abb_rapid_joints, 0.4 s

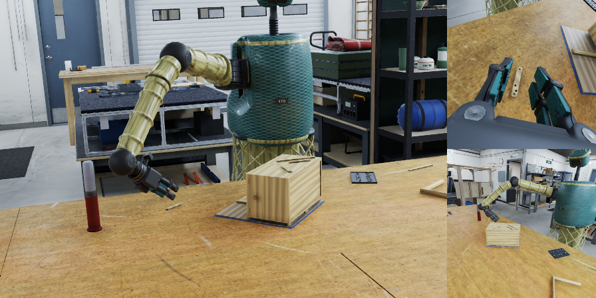R joints 109 25 -12 60 17 -98 11, 725 -508 70, -55 57 -61, 72 70 0, 40. Torso joints 612. Base. Camera 2546 -441 626, -97 7 -22, 8 100 -5
MoveAbsJ [108.5,25.2,-11.6,59.7,16.9,-97.8,11.4], vmax, fine, tool0;
g_MoveTo 39.9;
Set_torso [611.6];
Set_base [0.0,0.0,0.0];

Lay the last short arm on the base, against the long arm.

MoveAbsJ [108.3,25.2,-11.5,59.8,17.0,-97.6,11.3], vmax, fine, tool0;
g_MoveTo 36.0;
